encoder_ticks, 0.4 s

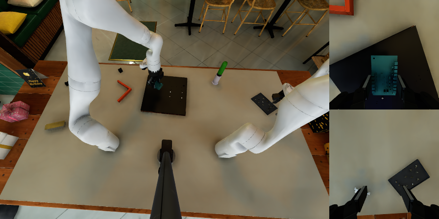R joints -40 22 16 117 -9 43 147, 285 -618 134, 0 0 -100, 100 -7 0, 71. L joints 31 35 0 101 1 44 -93, 454 93 94, 1 0 -100, 88 -47 1, 52. Camera -98 3 805, 45 2 -89, 5 -100 0
1598,2300,2234,3375,1943,2533,3724,71,2397,2449,2042,3199,2054,2543,989,52

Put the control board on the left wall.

1472,2367,2275,3382,1873,2472,3781,71,2546,2493,2088,3126,2016,2575,724,42
